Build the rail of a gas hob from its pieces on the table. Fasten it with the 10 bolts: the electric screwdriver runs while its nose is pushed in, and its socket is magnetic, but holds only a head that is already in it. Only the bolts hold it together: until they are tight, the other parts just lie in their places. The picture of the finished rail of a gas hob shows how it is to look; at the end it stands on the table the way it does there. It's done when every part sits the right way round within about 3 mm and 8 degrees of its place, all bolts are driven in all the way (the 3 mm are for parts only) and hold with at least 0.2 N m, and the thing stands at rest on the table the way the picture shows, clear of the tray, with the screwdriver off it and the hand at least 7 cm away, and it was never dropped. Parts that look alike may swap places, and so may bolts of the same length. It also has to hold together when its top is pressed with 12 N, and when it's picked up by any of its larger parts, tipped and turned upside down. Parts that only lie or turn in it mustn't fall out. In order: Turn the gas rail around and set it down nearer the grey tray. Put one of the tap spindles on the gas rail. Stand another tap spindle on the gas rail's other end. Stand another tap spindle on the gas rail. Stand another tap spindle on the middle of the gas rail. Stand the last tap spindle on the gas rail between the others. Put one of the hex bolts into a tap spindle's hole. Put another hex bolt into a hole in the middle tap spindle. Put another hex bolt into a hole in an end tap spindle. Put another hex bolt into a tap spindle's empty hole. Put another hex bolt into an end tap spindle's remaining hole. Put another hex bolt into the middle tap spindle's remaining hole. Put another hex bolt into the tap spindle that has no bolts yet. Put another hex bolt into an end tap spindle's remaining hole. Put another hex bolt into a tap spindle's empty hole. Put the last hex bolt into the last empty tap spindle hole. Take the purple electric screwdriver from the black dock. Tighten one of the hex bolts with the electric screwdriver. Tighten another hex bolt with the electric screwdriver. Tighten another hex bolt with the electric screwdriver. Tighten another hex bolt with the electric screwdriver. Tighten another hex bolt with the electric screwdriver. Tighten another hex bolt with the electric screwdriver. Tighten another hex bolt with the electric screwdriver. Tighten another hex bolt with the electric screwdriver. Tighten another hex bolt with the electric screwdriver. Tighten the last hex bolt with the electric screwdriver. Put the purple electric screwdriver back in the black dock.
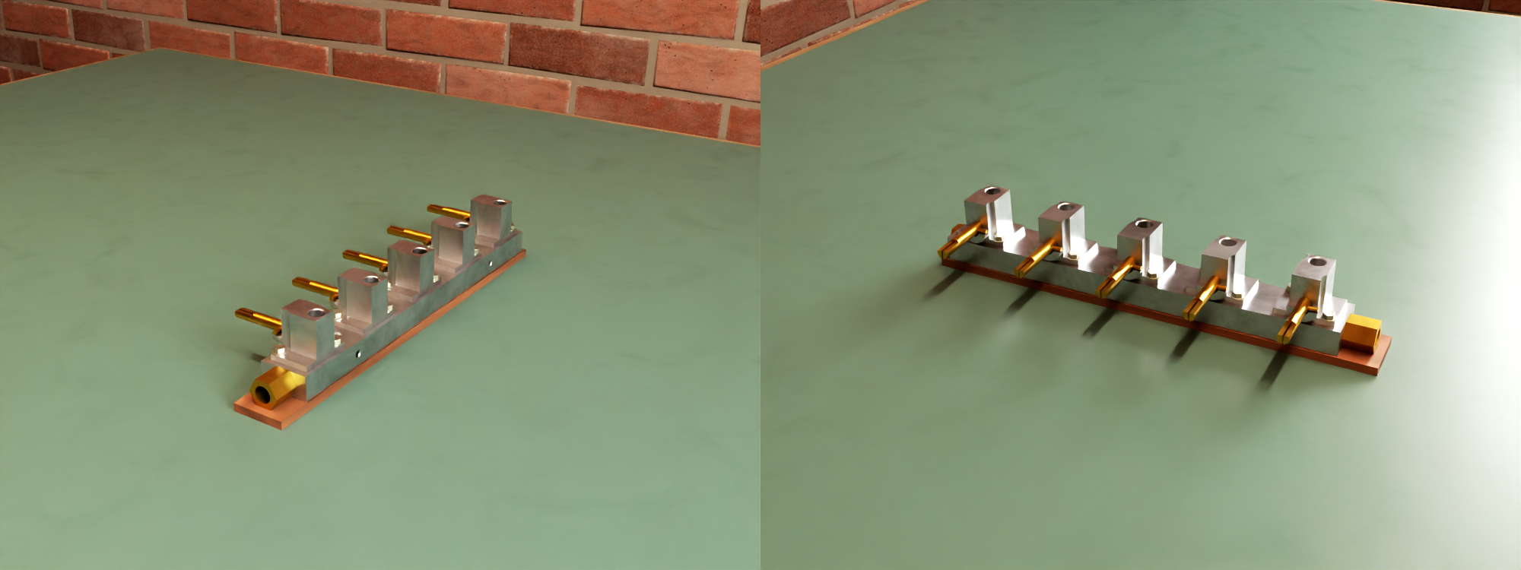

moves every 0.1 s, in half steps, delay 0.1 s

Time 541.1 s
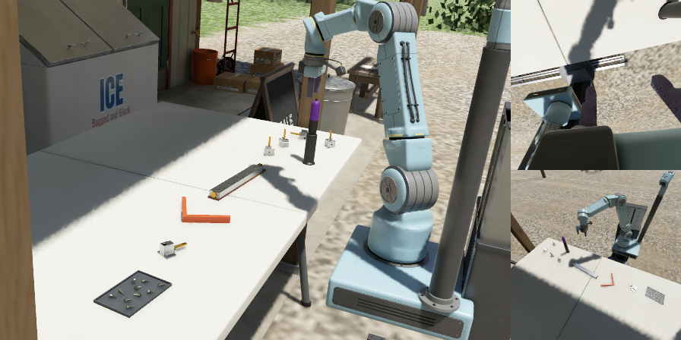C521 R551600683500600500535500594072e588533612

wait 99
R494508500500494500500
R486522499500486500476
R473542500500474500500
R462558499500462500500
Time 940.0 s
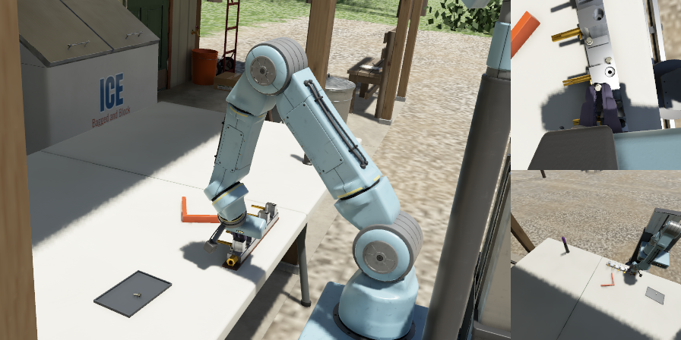C521 R505670573519586548592501462008e517550530

hold
hold
R500502500500500500514
hold
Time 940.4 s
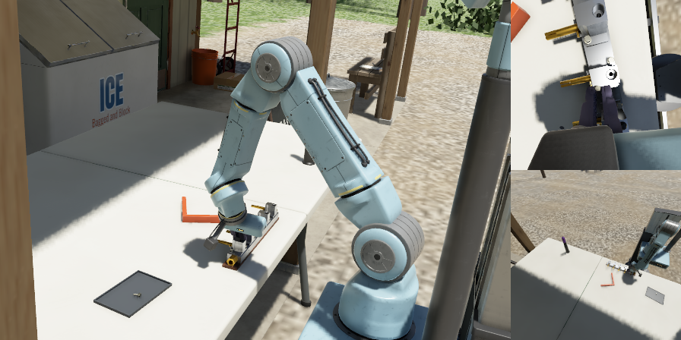C521 R505671573519588543592498462008e518550532

R500502500500500500506
hold
hold
hold
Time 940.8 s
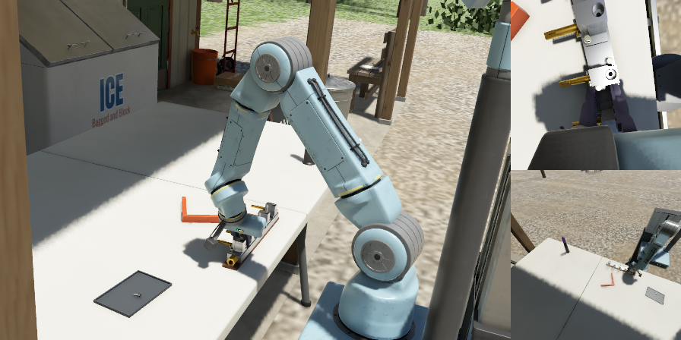C521 R505671573519588543592498462015e518550532

hold
R499500501
R497498503
hold
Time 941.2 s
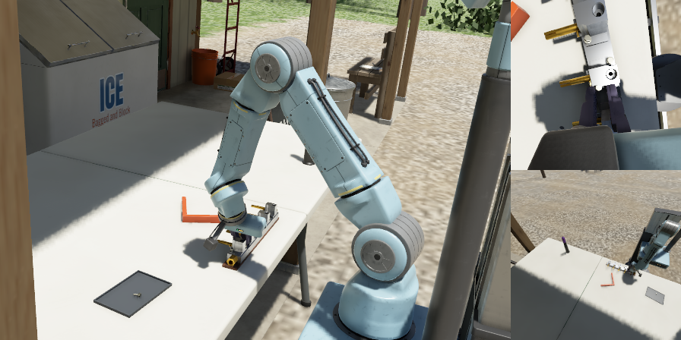C521 R505671573519588543592498462014e518550532

hold
hold
hold
hold
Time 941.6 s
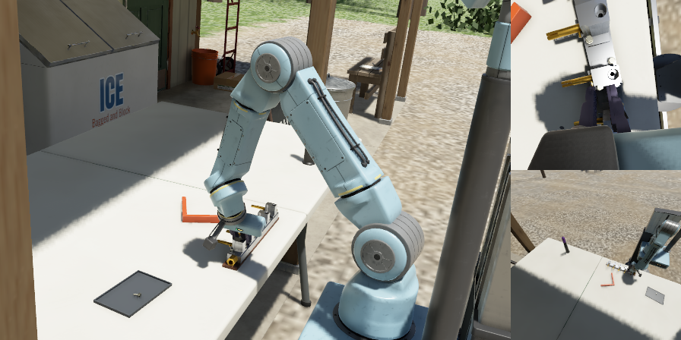C521 R505670574519588543592498462015e518550532

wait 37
R497492497
R495480491
R496470487
R495466486
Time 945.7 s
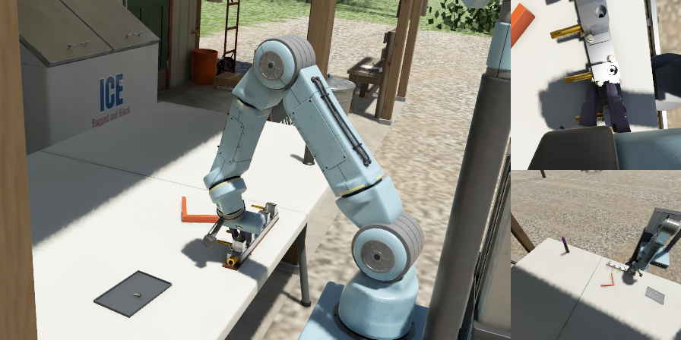C521 R504668572519588543592498462014e520548531

R490468480499494499500
R483474472497486497500
R478478463496480496500
R474480459495476494500
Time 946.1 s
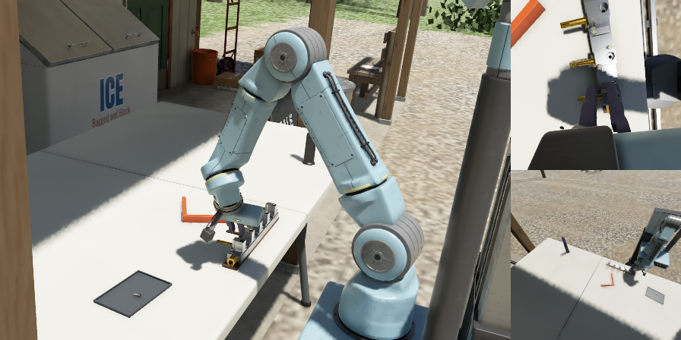C521 R501661567518588543595497468015e524544527

R469480453493472493500e514488485
R464480449493468493500
R462476446493466493500
R458474441495462491500
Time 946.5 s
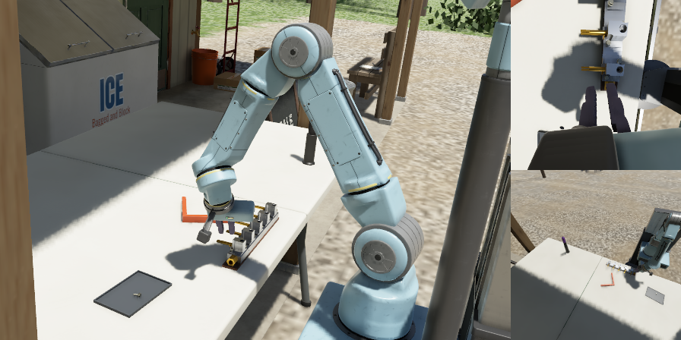C521 R495657557513590542599490490015e527541523

R460476447495466491500
R467482457496472493500
R479490473497484497500
hold
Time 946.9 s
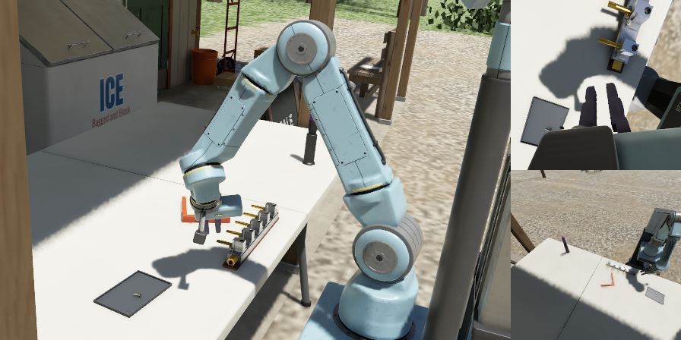C521 R487652546508590542598485514014e528539519

R499500499500498500500
hold
hold
hold
B500498500
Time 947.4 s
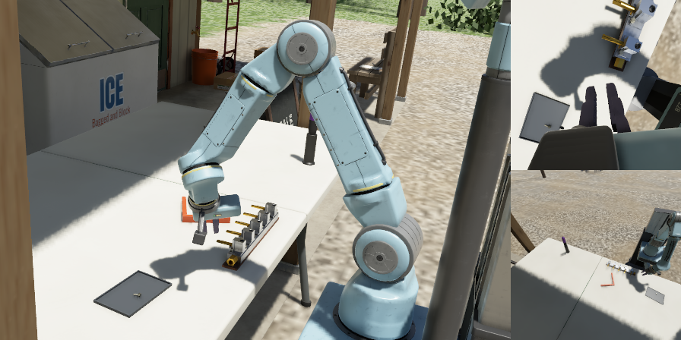C521 R486652546508591542598485515015e528538518

B500493500
B500485500
B500476500
B500468500
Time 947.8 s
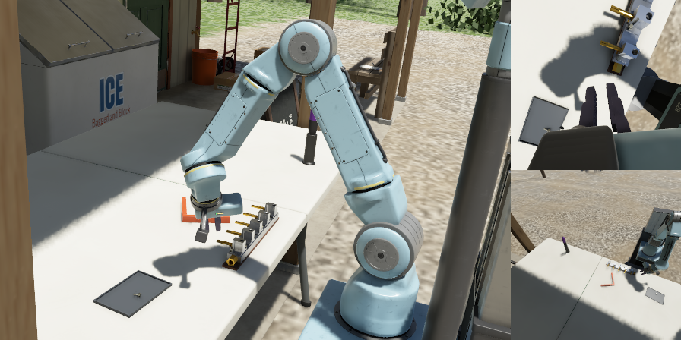C521 R488652549508590542598485515014e529538521

B500461500
B500455499
B500449499
B500443500
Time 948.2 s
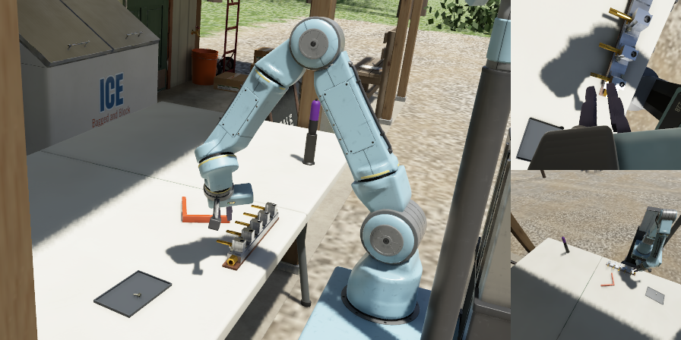C521 R494652566508590542598485515014e535538536

B501439500
B501437500
B500434500
B500431499
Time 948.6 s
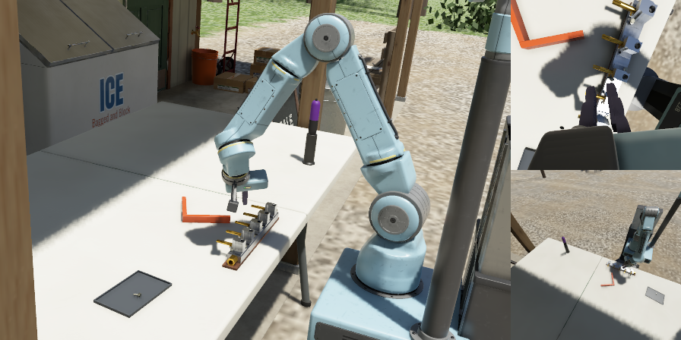C521 R503652591508591542598485515014e544538560

B500431499
B500432500
B501433500
B501435499
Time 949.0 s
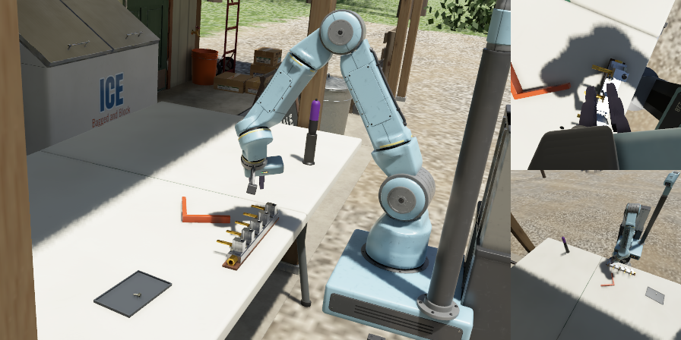C521 R514652619508591542598485515015e555538588

B500438499
B500442500
B500448500
B500453500
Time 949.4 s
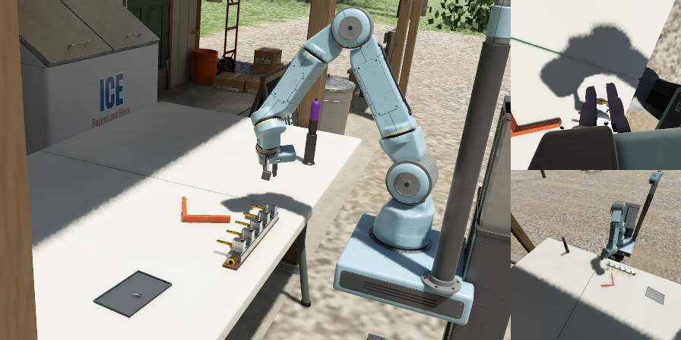C521 R523652644508591542598485515014e564538614

B501460500
B501467500
B500474500
B500482500
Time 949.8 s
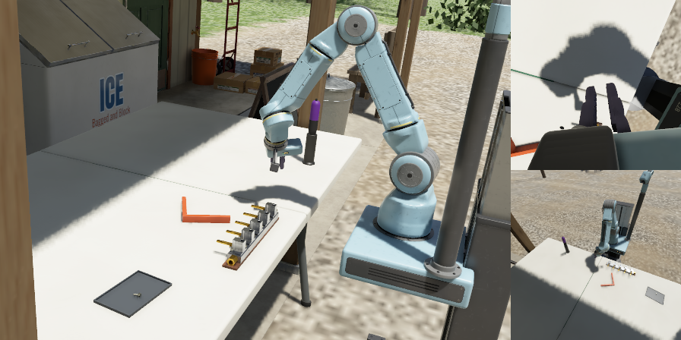C521 R529652660508591542598485515015e570538630

B500490500
hold
hold
hold
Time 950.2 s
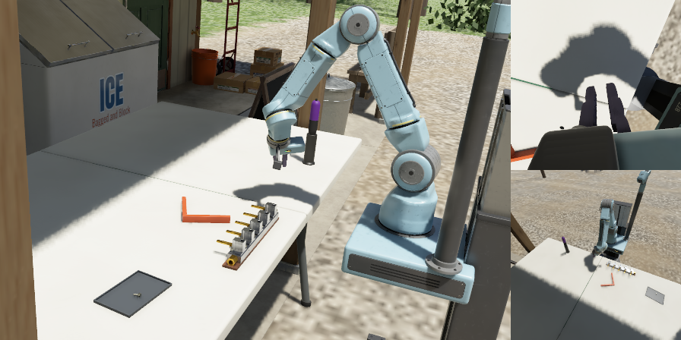C521 R531652663508591542598485515015e572538635

hold
hold
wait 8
R497500494500496500500
R491502484499488499500
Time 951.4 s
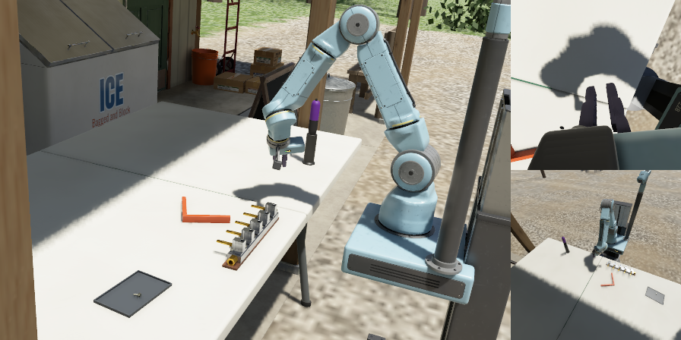C521 R530652663508591542598485515015e572538635

R482504468497476494500
R474506450496462490500
R466506439496452490500
R464508433498448489500
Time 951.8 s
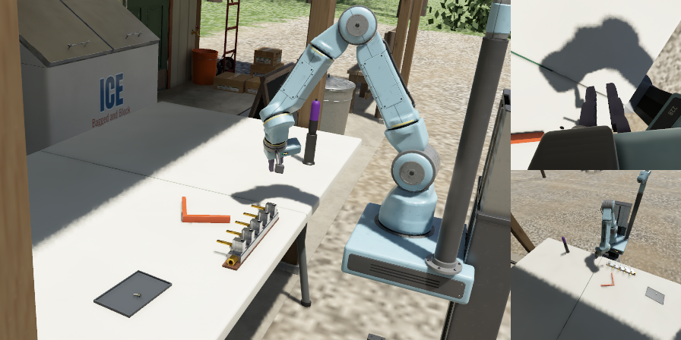C521 R526653655503591541591481536015e571539633

R463510431499446490500
R462508434499448490500
R462506434501448489500
R465508432503448489500
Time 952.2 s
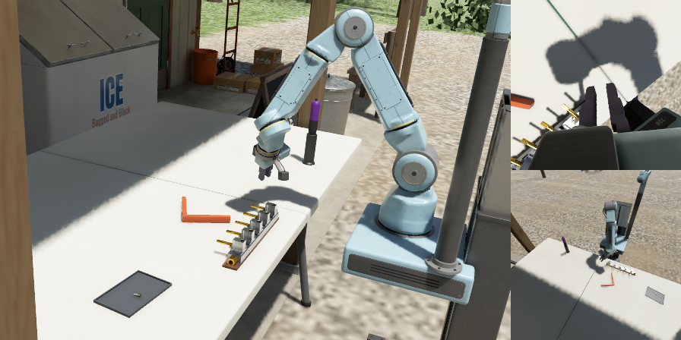C521 R518654640494592540568474569015e567540629

R470508433505448490500
R468506435505448490500e480512483
R465506434505450490500
R465508434506450492500
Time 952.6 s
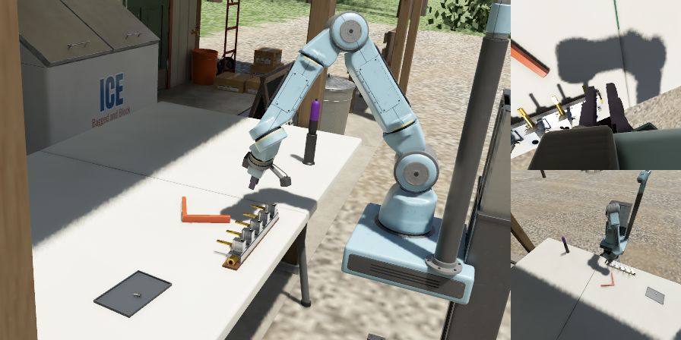C521 R511656625486591539534467588015e562543624

R467506436506450492500
R467508436508450490500
R465508437510452491500
R467506436512452492500
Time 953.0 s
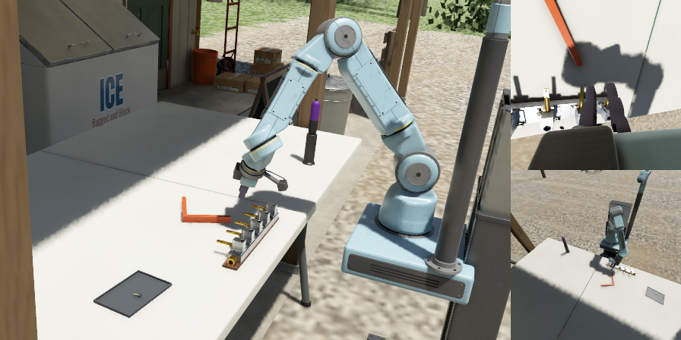C521 R503658611478590537497461592015e557546619

R467504436512452492500
R468504437512452492500
R466504439513454494500
R468504440514454495500
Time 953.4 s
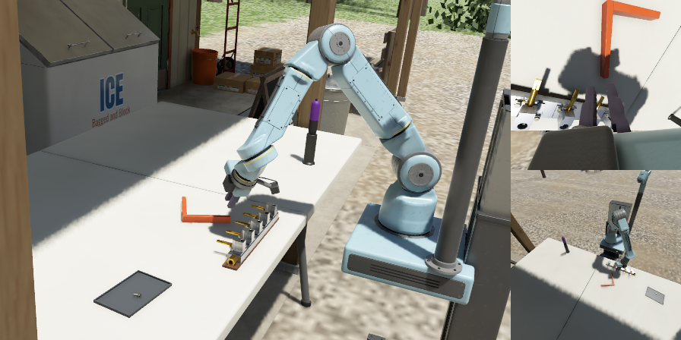C521 R496659598470588536463454581014e552550612

R469506442516454494500
R468508440516456494500
R466508439516456494500e479526471
R469506439516456494500
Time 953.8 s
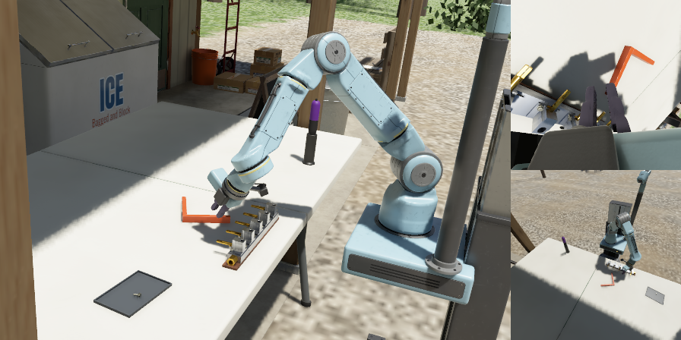C521 R489660585462586535437449558014e548554604

R469506442519458494500
R468508440519458494500
R469508442520458495500
R470506443520460495500
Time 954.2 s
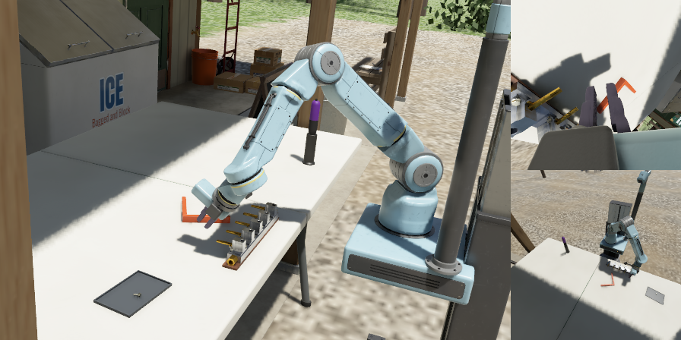C521 R482662572456583533420446527015e544560597

R472504442520460495500
R472506445522460494500
R472506445523462496500
R472508445521462497500
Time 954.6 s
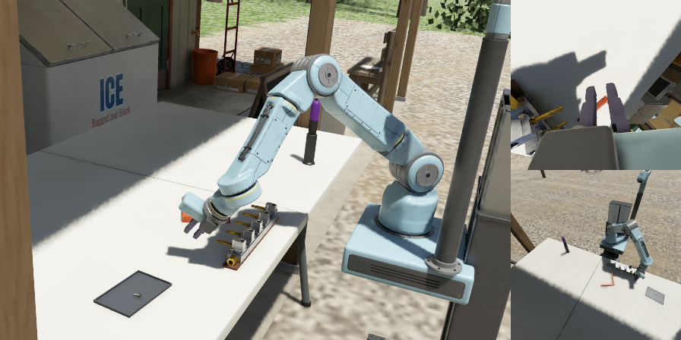C521 R476663559449580532415448493014e542565588

R470508443523462496500
R469506445523464496500
R469506445524464497500
R469504447524464497500
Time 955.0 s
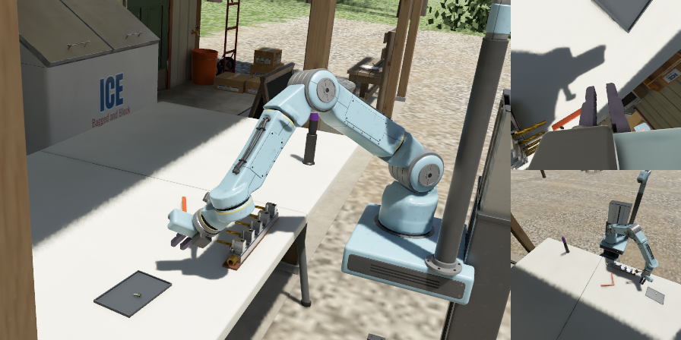C521 R470665547443576531419455461014e541572579

R472504448524466497500e493536468
R473506449524466497500
R473506446527466497500
R475506445527468497500
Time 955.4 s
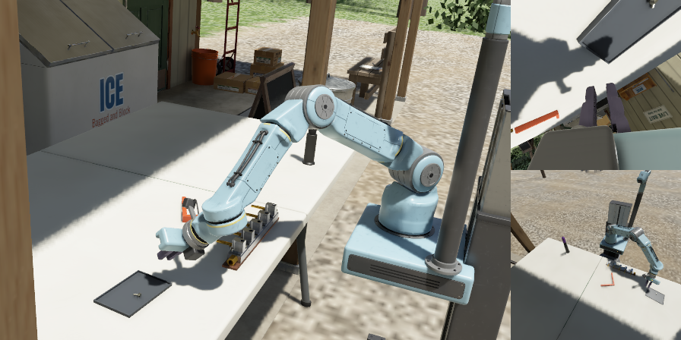C521 R464666536437572529432468434015e539580572

R476506446527468497500
R474506448527468497500
R473506449526470499500
R474508450524472497500
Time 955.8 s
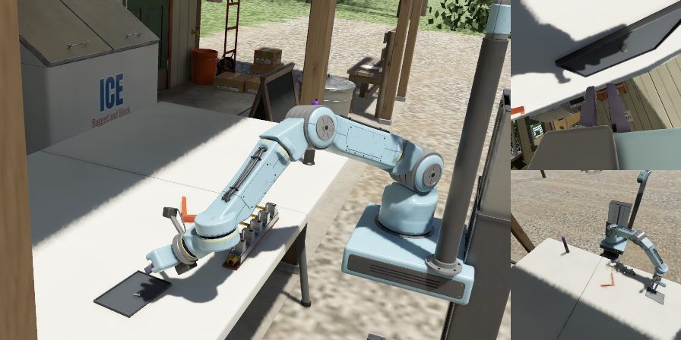C521 R458667524432568528450485415015e540589563

R478508458523476498500
R482512471516482499500
R488516481510488499500
R493516493506494500500
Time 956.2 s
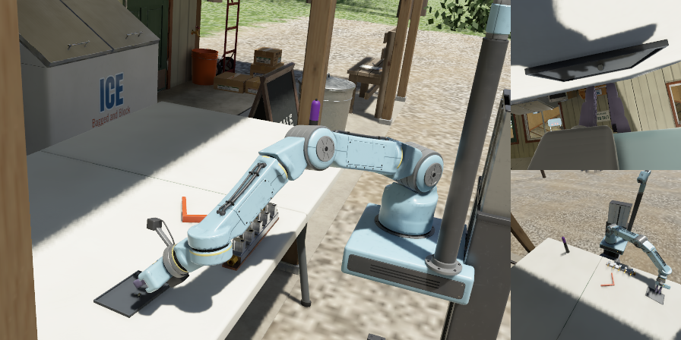C521 R453670516429565527464499407015e540601556

R499514496
R500512497
R501510499
hold
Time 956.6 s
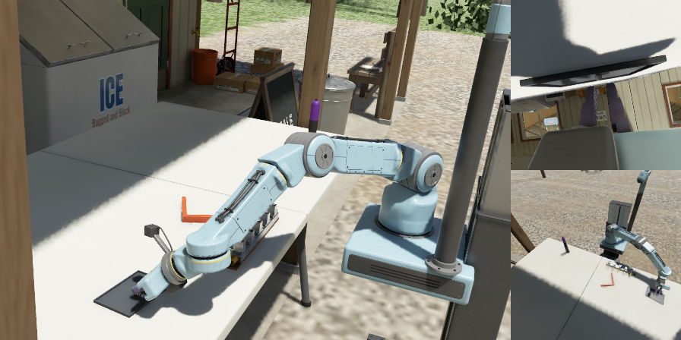C521 R453672515428564527465500406015e540603555

hold
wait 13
R500502500
R500508500500502500500
R500514500500504500500
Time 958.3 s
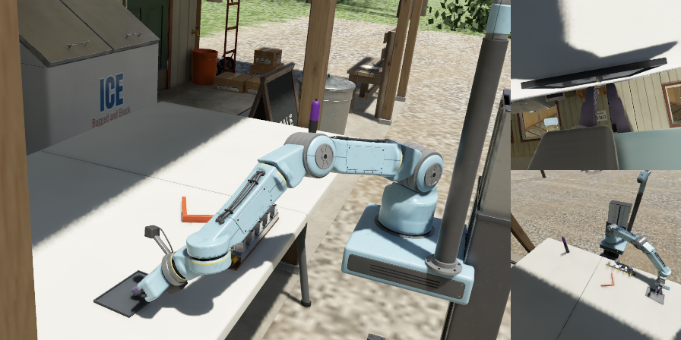C521 R453673516428564527465500406015e540603555

R500514497500504500500
R499510496
hold
hold
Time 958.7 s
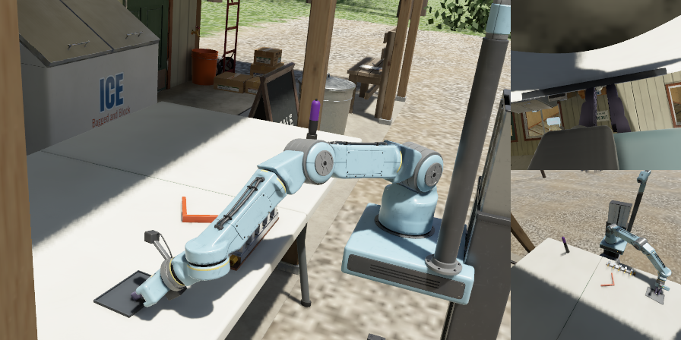C521 R453676515429564528463500407015e540607554

R500498500500500500486
hold
hold
hold
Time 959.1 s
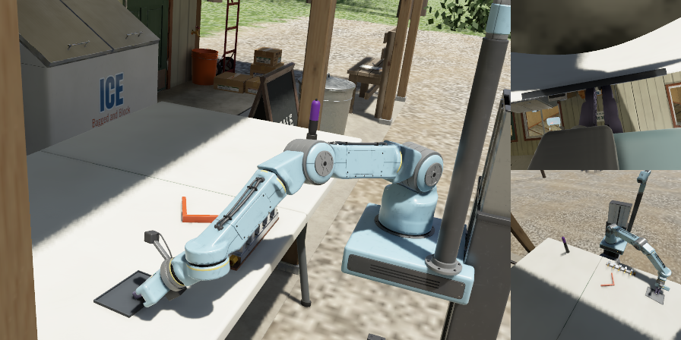C521 R453675515429564528463500407009e540607554

hold
hold
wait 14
R501490501
R503472503497502500500
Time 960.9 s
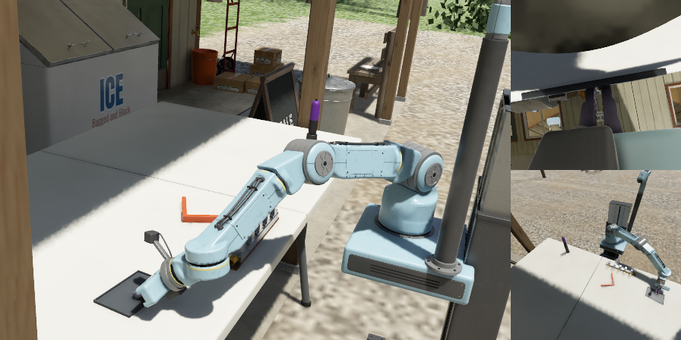C521 R453675515429564528463500407008e540606554

R508460512490510501500
R516458523483520502500
R521462529476528503500e499444528
R524468530473530503500
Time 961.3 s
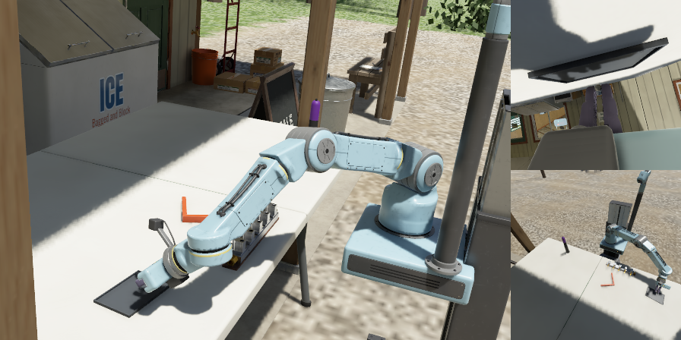C521 R455668518430566529456493410008e541598556

R524472532473532503500
R527472533471534504500
R526474535470538505500
R528476537470540505500
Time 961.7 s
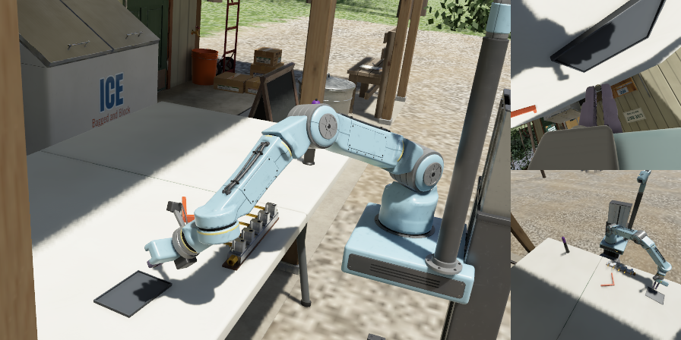C521 R461661525436571531435471430008e541584564

R528478537471540504500
R526482538473542506500
R525486537471544507500
R525488534470546508500
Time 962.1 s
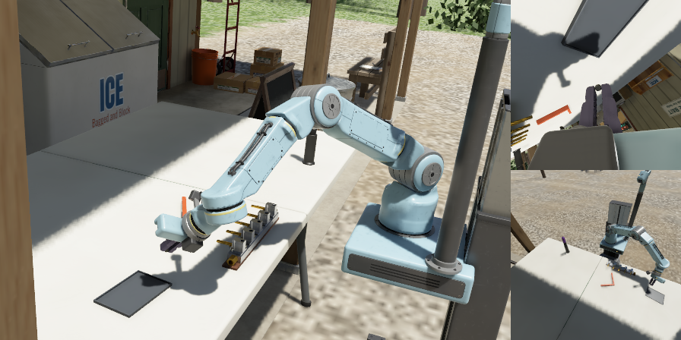C521 R466657532442574533421457457008e542578569

R525490534471548507500e500478530
R525496534473548506500
R522498534473548508500
R522498531474550510500
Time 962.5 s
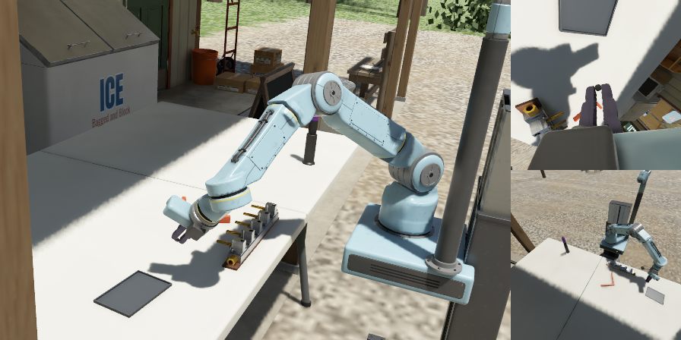C521 R472655540450579536415447497008e543572575

R522500531475550509500
R524500532478552509500
R525500534480552510500
R524498532480552510500
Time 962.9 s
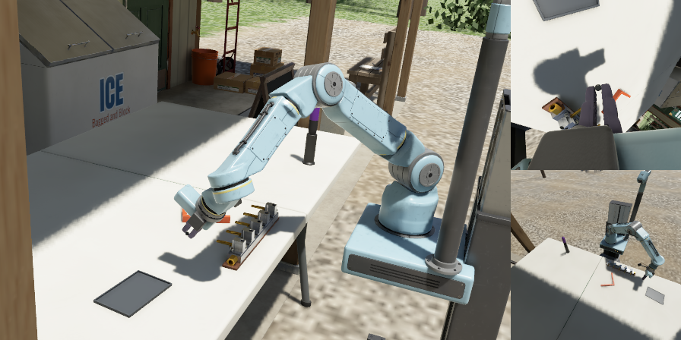C521 R477654547458582538426445538008e544568579

R522498531480552510500
R522502531481554512500
R522500531484552512500e500488518
R522500531484554512500
